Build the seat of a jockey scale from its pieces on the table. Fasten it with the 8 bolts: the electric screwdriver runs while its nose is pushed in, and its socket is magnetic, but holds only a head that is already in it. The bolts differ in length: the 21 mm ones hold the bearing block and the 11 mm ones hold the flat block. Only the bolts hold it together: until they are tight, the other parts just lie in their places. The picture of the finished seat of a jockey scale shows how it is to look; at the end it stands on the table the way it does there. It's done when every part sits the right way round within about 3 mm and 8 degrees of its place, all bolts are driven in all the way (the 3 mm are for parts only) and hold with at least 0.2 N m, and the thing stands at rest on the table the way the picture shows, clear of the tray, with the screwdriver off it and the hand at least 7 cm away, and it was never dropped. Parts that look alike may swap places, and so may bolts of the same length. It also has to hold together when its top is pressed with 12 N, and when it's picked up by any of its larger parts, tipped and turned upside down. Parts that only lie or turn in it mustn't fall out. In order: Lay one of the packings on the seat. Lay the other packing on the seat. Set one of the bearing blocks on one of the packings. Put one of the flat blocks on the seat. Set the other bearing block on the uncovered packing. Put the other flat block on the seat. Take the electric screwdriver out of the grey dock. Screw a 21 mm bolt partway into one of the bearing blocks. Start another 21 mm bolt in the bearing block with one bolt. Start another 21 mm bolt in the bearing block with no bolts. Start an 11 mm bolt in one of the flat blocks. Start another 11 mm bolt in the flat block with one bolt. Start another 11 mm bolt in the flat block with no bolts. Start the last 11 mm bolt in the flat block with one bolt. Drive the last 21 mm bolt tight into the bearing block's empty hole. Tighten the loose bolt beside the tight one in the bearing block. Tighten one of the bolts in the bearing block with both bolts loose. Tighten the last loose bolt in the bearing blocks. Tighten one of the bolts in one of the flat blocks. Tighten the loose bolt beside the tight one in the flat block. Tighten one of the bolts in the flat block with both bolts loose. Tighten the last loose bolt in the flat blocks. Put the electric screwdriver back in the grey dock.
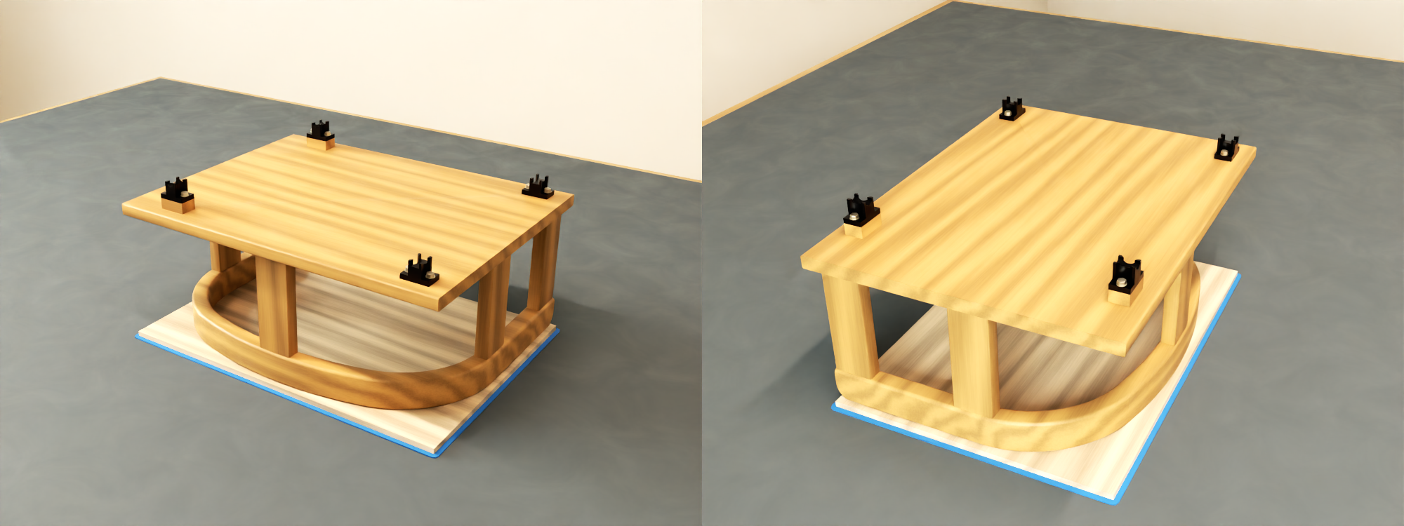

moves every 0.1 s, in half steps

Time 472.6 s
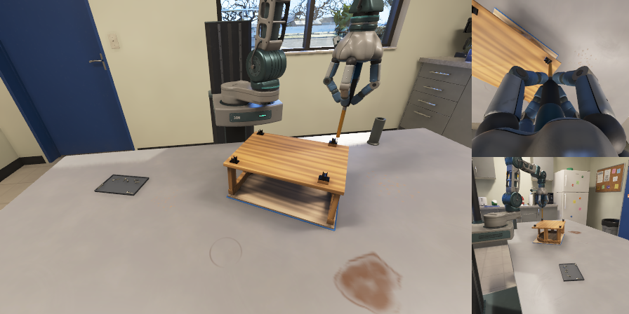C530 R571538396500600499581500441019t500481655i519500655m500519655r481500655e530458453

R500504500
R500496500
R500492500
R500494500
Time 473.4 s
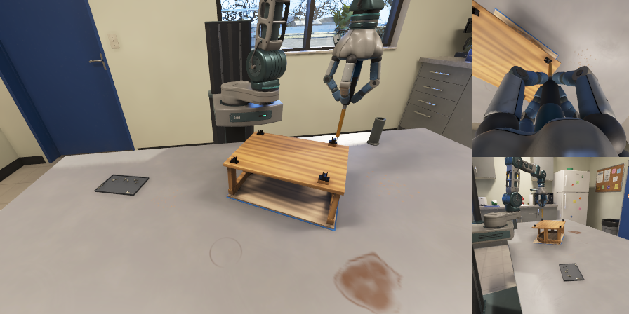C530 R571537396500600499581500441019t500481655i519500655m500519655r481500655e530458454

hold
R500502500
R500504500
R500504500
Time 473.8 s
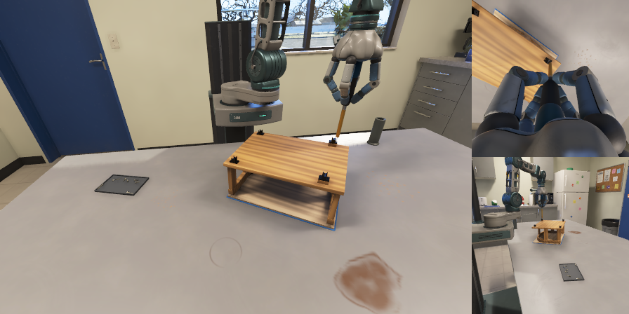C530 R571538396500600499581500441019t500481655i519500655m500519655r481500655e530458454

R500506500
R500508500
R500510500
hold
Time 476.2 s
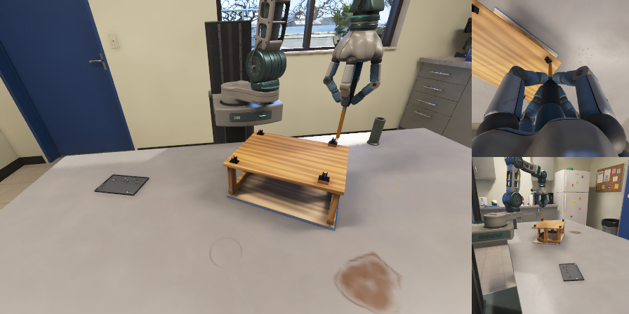C530 R571538395500600500581500441019t500481655i519500655m500519655r481500655e530458453

R498506501
R500506500
hold
hold
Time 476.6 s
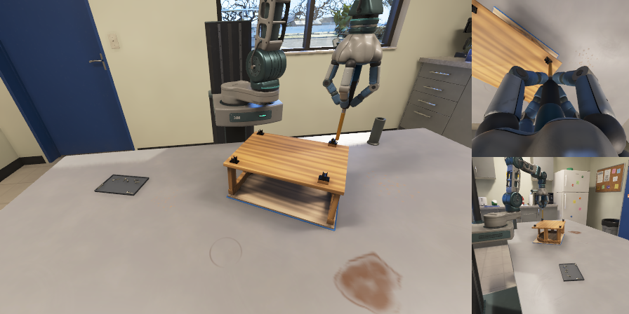C530 R571539395500600500581500441019t500481655i519500655m500519655r481500655e530458453

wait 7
Rt500521488
R498500501
hold
R501502502
R501502504
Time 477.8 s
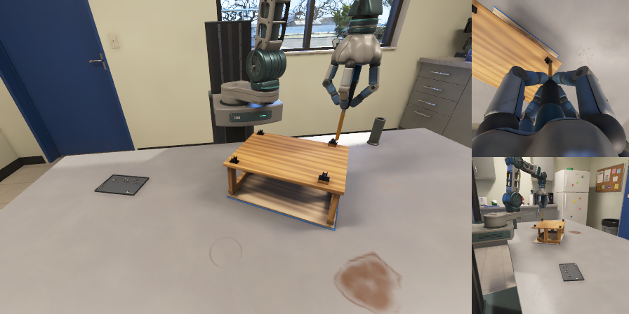C530 R571540395500600499581500441019t500481655i519500655m500519655r481500655e530458453

hold
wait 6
R500500500
hold
R502500501
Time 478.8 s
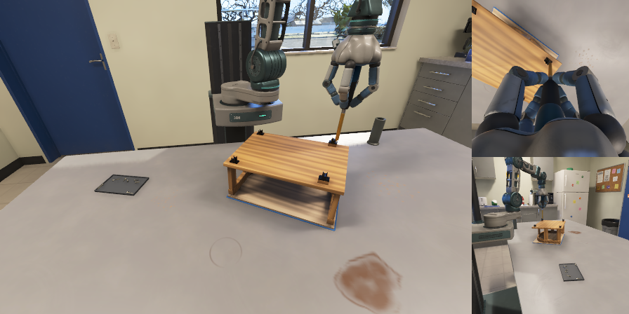C530 R571540395500600499581500441019t500481655i519500655m500519655r481500655e530458453

hold
R501500502i468500478
R499500502
R496502501
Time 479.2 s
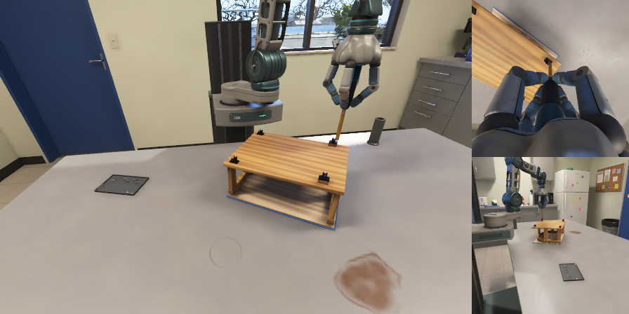C530 R571540396500600499581500441019t500481655i519500655m500519655r481500655e530458453

hold
R498502499
R499502496
R501502496
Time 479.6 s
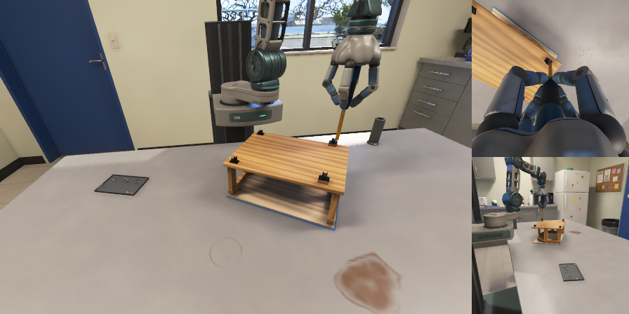C530 R571540396500600499581500441019t500481655i519500655m500519655r481500655e530458453

R501502498
R502502501
R501500504
R499502504
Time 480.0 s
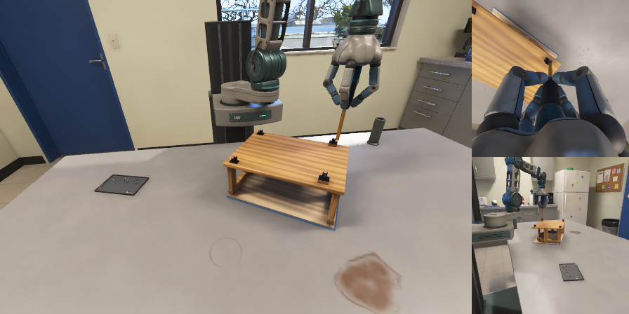C530 R571540396500600499581500441019t500481655i519500655m500519655r481500655e530458453

R497502503
R496502501
R495502497
R496502495
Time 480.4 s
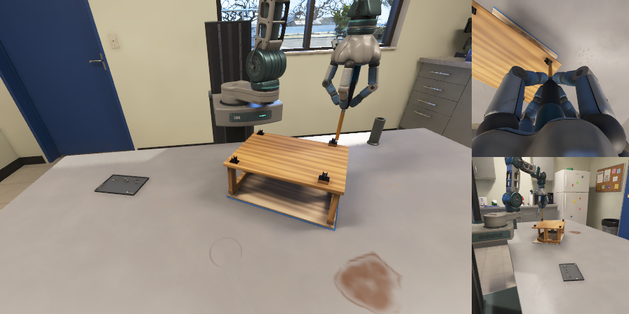C530 R571540396500600499581499441019t500481655i519500655m500519655r481500655e530458453

R500500494
R503500495
R504500499
R502502501
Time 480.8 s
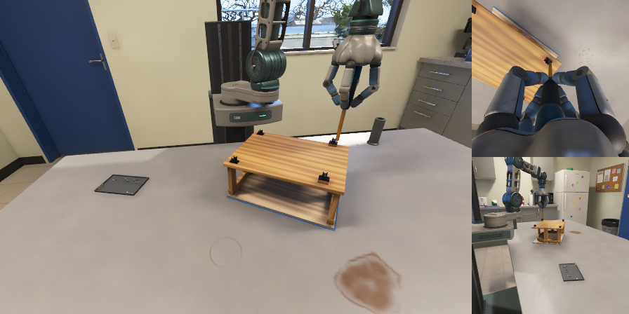C530 R571540395500600500581500441019t500481655i519500655m500519655r481500655e530458453

R499502504
hold
hold
hold
hold
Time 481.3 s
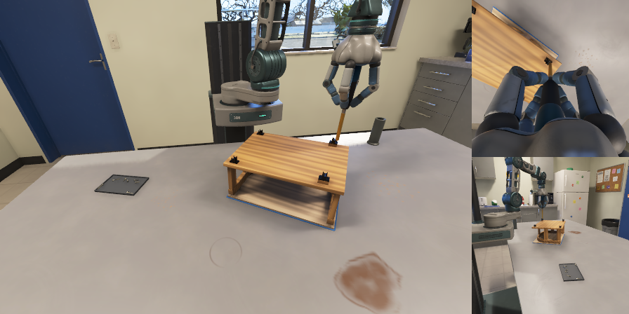C530 R571540396500600499581500441019t500481655i519500655m500519655r481500655e530458453

R498502501
hold
R498500501
R498498501
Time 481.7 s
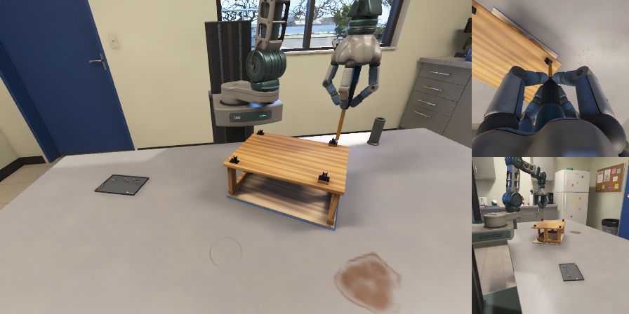C530 R571540396500600499581500441019t500481655i519500655m500519655r481500655e530458453

R498496501
R500496500
hold
hold
R498498501
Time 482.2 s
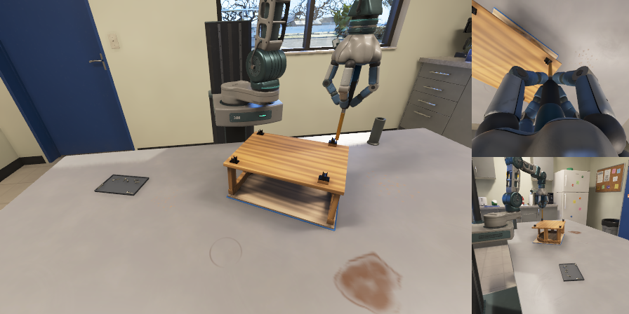C530 R571540396500600499581500441019t500481655i519500655m500519655r481500655e530458453

R496498501
hold
hold
hold
R498500501
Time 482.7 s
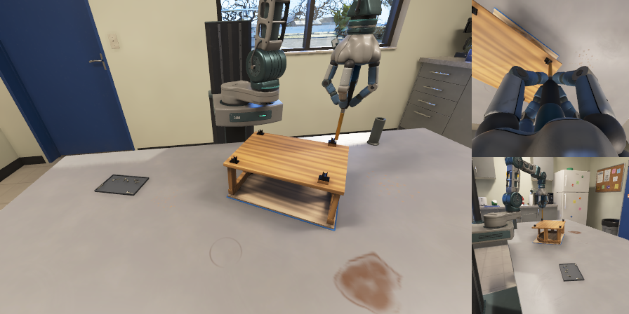C530 R571540396500600499581500441019t500481655i519500655m500519655r481500655e530458453

hold
hold
R499500498
hold
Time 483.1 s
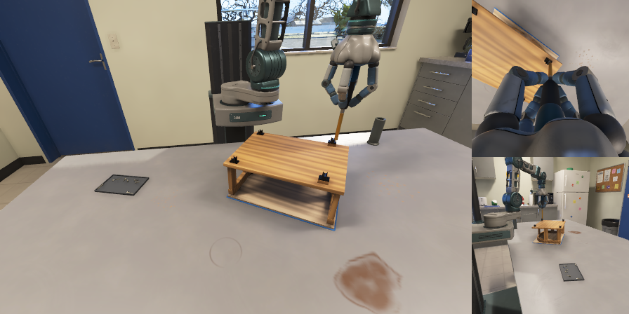C530 R570540396500600500581500441019t500481655i519500655m500519655r481500655e529458453

hold
hold
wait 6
R501500502
R501500504
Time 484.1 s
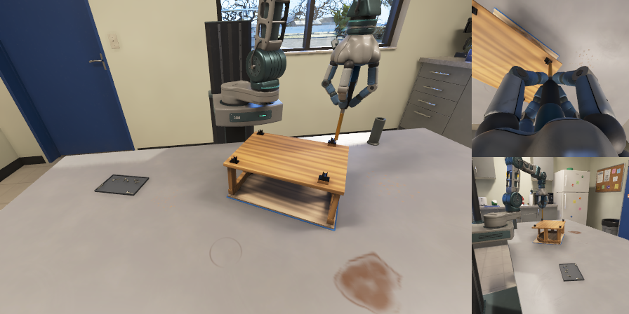C530 R571540396500600499581500441019t500481655i519500655m500519655r481500655e529458453

hold
R499500502
R496500499
hold
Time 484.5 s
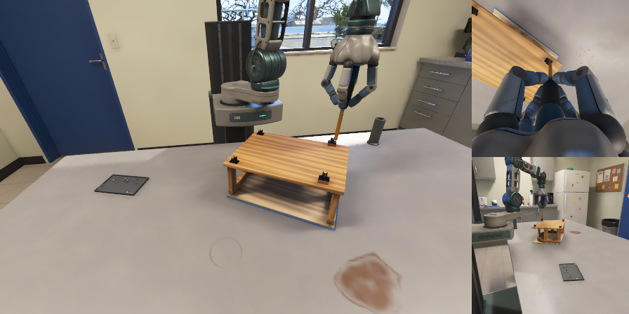C530 R570540396500600499581500441019t500481655i519500655m500519655r481500655e529458454

R499500496
R501500496
R503500497
R504500501
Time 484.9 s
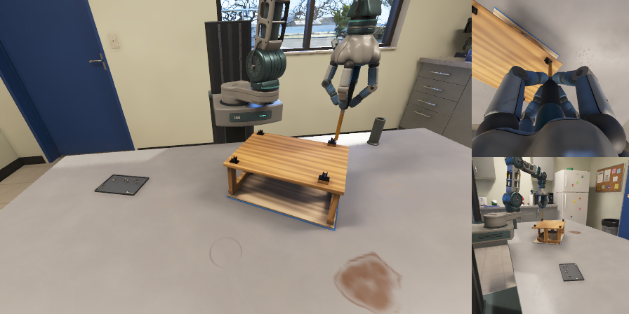C530 R571540395500600500581500441019t500481655i519500655m500519655r481500655e530458453

R503500503
R502500506
R497500505
R494500502
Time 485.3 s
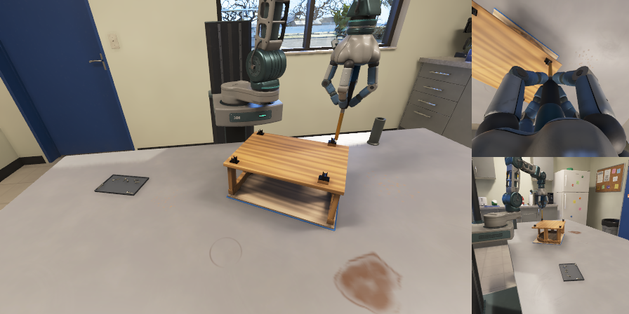C530 R571540396500600499581500441019t500481655i519500655m500519655r481500655e529458454

R495500497
R496500495
R498500494
R501500496
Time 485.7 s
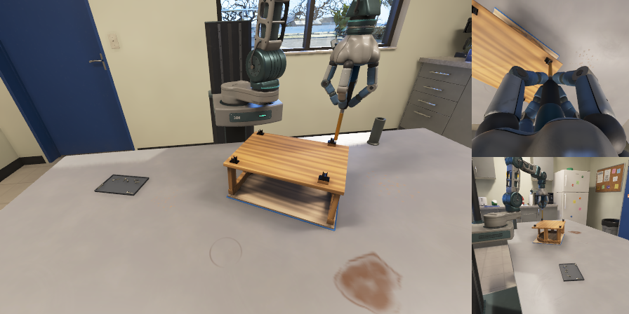C530 R570540396500600500581500441019t500481655i519500655m500519655r481500655e529458453

R505500496
R506500500
R501500504
hold
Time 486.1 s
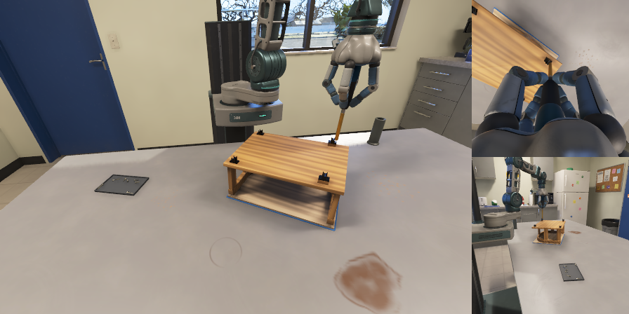C530 R571540396500600500581500441019t500481655i519500655m500519655r481500655e530458453

hold
hold
hold
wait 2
R498502501
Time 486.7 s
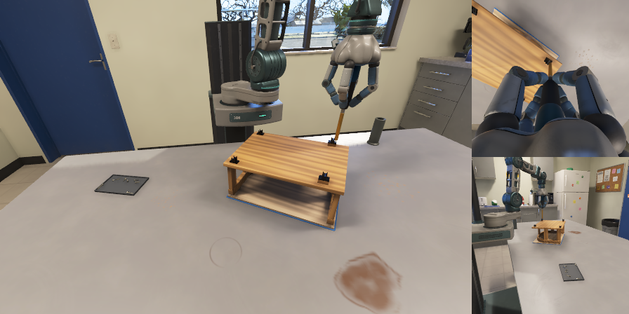C530 R571540396500600500581500441019t500481655i519500655m500519655r481500655e530458453

R498504501
R500508500
R500510500
hold
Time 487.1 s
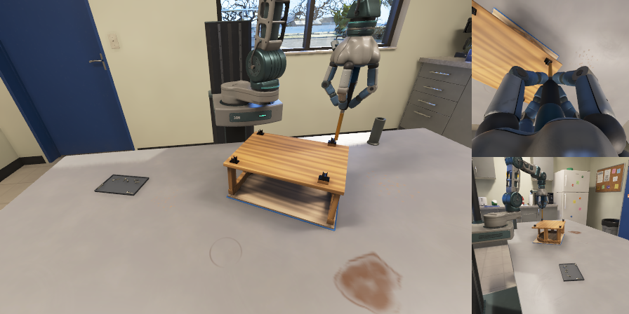C530 R571541396500600500581500441019t500481655i519500655m500519655r481500655e530458453

hold
hold
hold
hold
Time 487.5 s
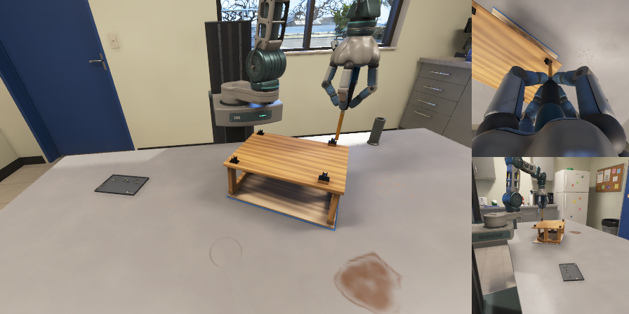C530 R571541396500600499581499441019t500481655i519500655m500519655r481500655e529458453

hold
hold
hold
hold
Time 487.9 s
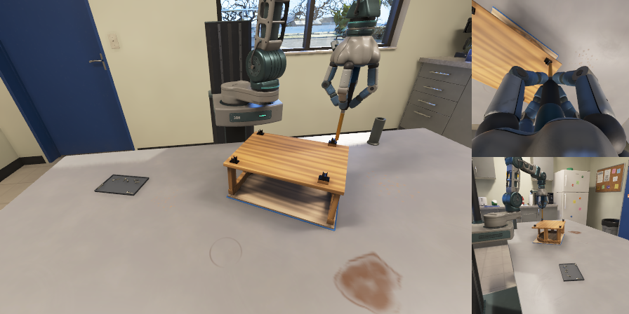C530 R571541396500600499581499441019t500481655i519500655m500519655r481500655e529458453

hold
hold
hold
hold
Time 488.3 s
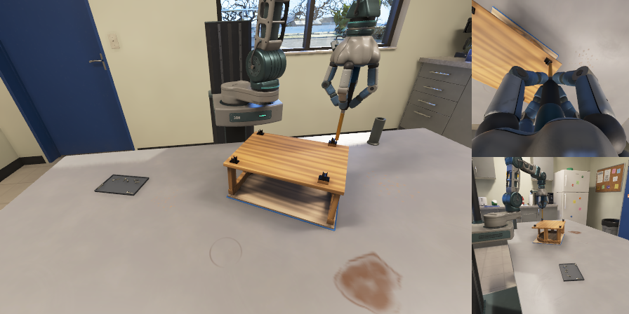C530 R571541396501600499581499441019t500481655i519500655m500519655r481500655e529458453

hold
hold
hold
R498506501
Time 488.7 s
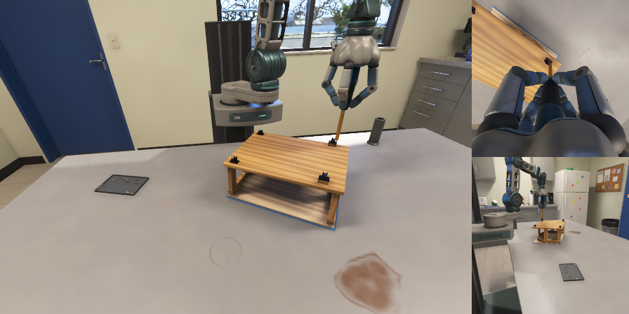C530 R571541396501600499581499441019t500481655i519500655m500519655r481500655e529458453

R498508501
hold
hold
hold
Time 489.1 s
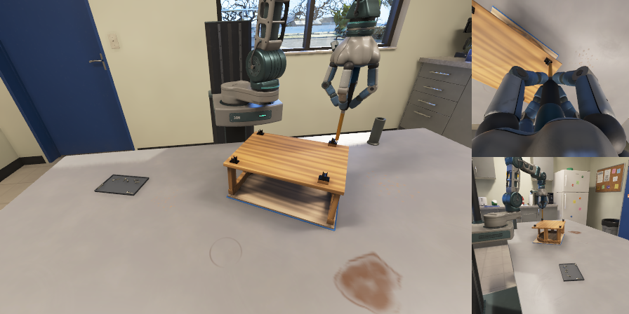C530 R571541396501600499581499441019t500481655i519500655m500519655r481500655e529458453

hold
hold
hold
hold
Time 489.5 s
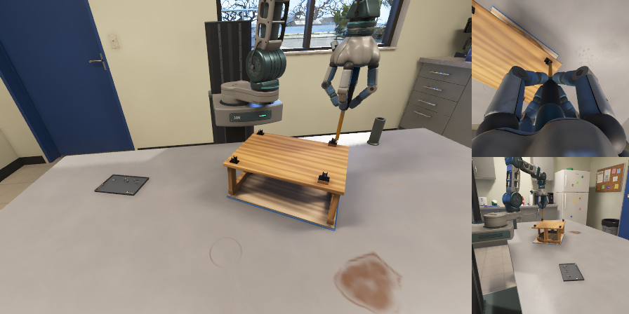C530 R571541396501600499581499441019t500481655i519500655m500519655r481500655e529458453

hold
hold
hold
hold
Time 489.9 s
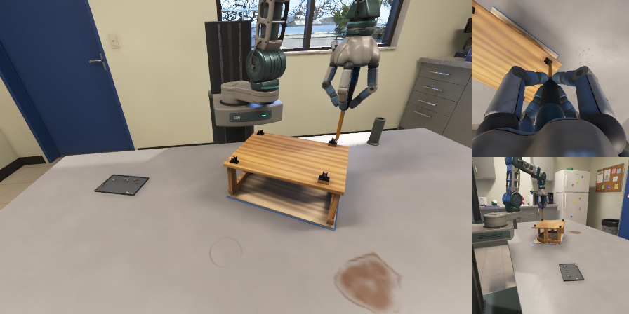C530 R571541396501600499581499441019t500481655i519500655m500519655r481500655e529458453

hold
hold
hold
hold
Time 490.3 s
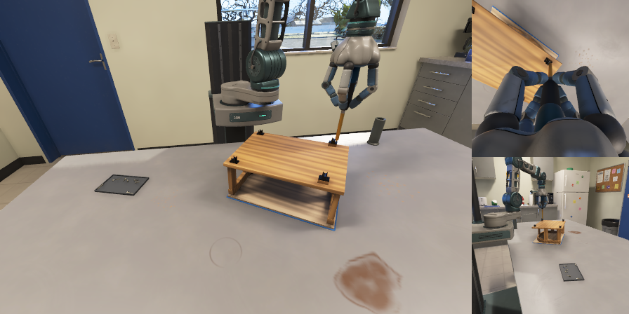C530 R571541396501600499581499441019t500481655i519500655m500519655r481500655e529458453

hold
hold
R499502502
R499494502
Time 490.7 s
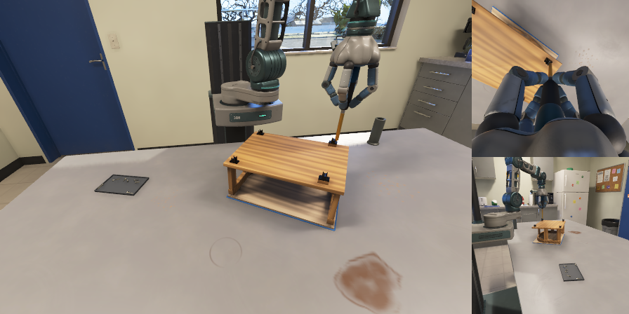C530 R571540396500600499581499441019t500481655i519500655m500519655r481500655e529458453

R499494502
R500496500
R500496500
hold
hold
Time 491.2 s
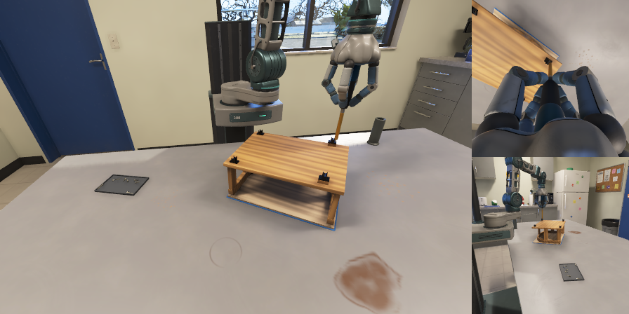C530 R571540396500600499581500441019t500481655i519500655m500519655r481500655e529458453

R502498499
hold
hold
hold
R498500501
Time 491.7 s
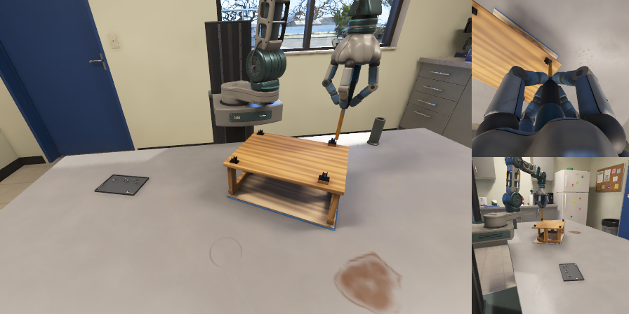C530 R571540396500600499581500441019t500481655i519500655m500519655r481500655e530458453

hold
R500500500
R500500500
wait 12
R499500502
R498500501
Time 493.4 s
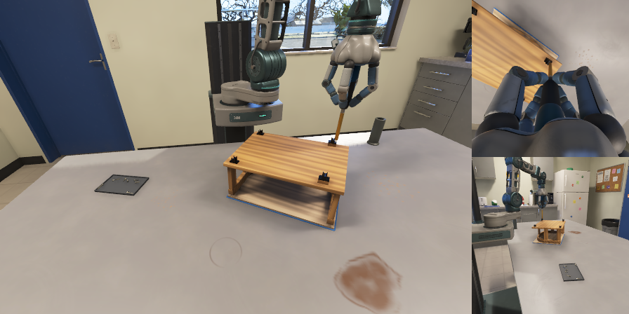C530 R571540396500600499581500441019t500481655i519500655m500519655r481500655e529458453

R498500499
R499500496
hold
R501500498
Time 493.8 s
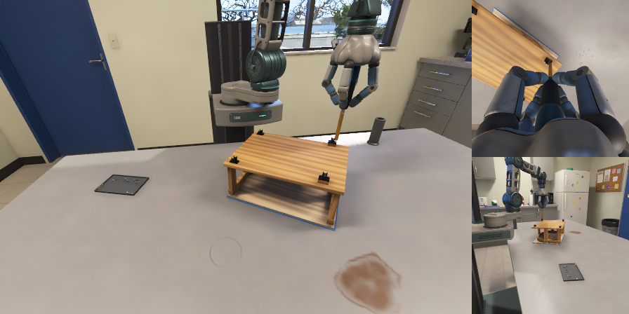C530 R571540396500600500581500441019t500481655i519500655m500519655r481500655e529458453

R504502499
R503502503
hold
R497502505
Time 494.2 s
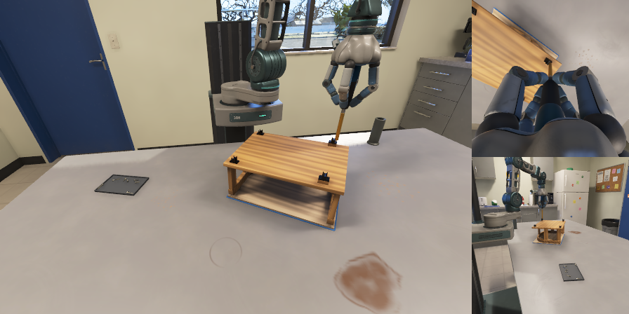C530 R571540396500600499581500441019t500481655i519500655m500519655r481500655e530458453

hold
R494502500
R495502497
R498502494
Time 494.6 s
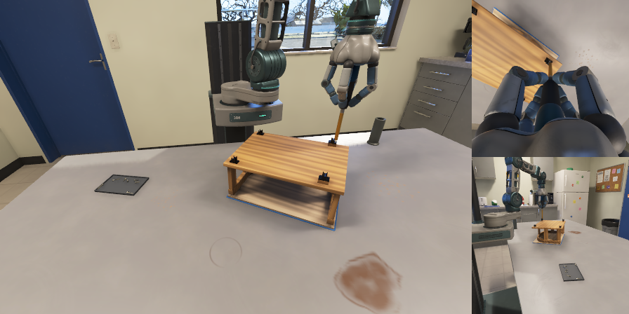C530 R570540396500600499581499441019t500481655i519500655m500519655r481500655e529458454

R502502493
R505502496
R504502501
hold
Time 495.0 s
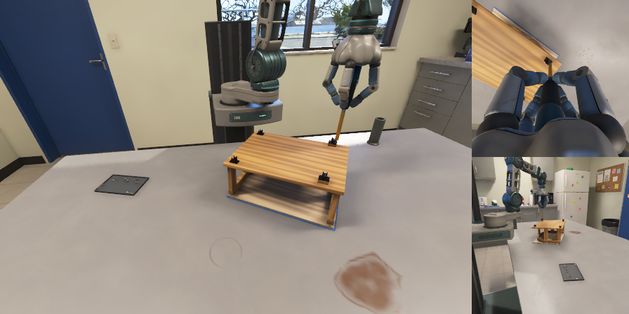C530 R571540395500600499581500441019t500481655i519500655m500519655r481500655e530458453

R499502502
hold
hold
hold
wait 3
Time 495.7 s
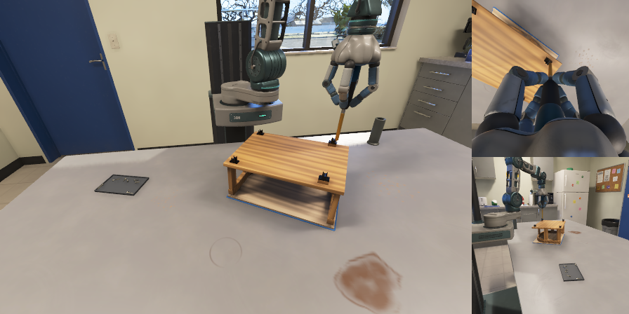C530 R571540396500600499581500441019t500481655i519500655m500519655r481500655e530458453

R499504502
R499506502
R498508501
hold
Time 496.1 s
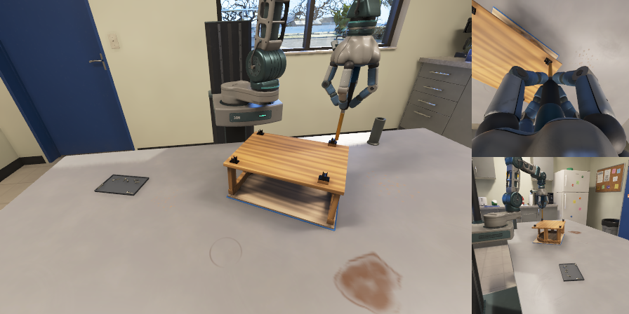C530 R571540396500600499581499441019t500481655i519500655m500519655r481500655e529458453

hold
hold
hold
hold
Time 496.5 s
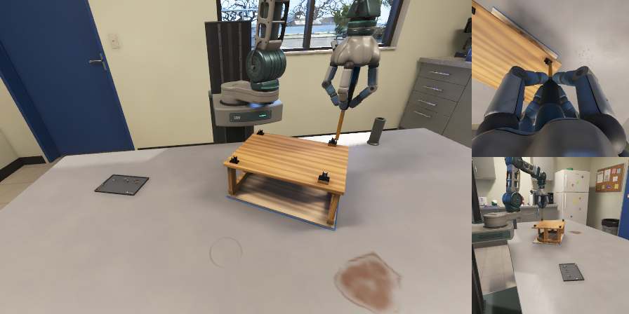C530 R571540396500600499581499441019t500481655i519500655m500519655r481500655e529458453

hold
hold
hold
hold
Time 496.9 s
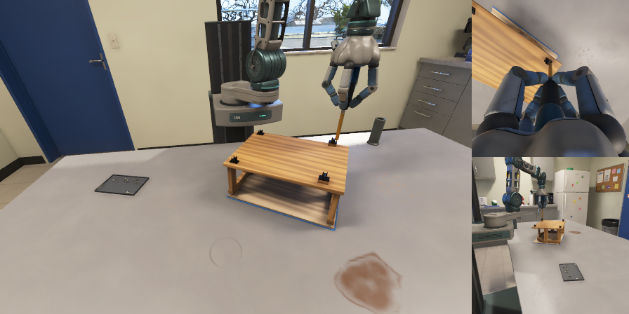C530 R571540396500600499581499441019t500481655i519500655m500519655r481500655e529458453

hold
hold
hold
hold
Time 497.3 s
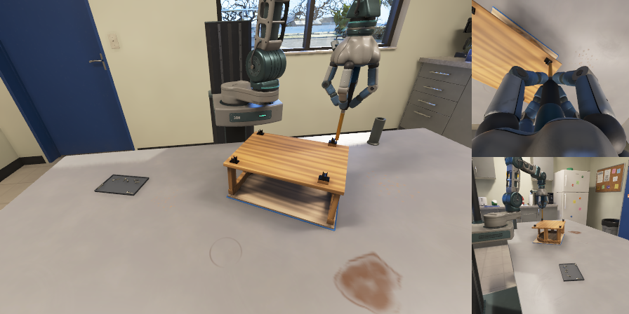C530 R571540396500600499581499441019t500481655i519500655m500519655r481500655e529458453

hold
hold
hold
hold
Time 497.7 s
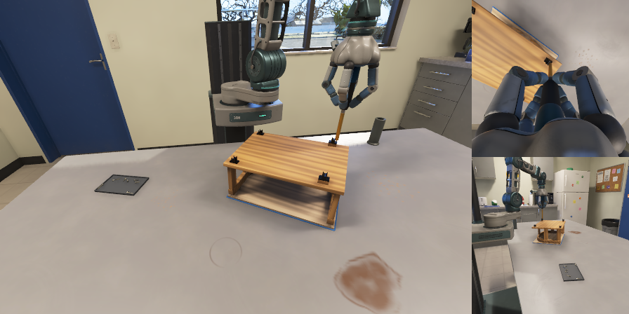C530 R571540396500600499581499441019t500481655i519500655m500519655r481500655e529458453

R500506500
R500508500
hold
hold
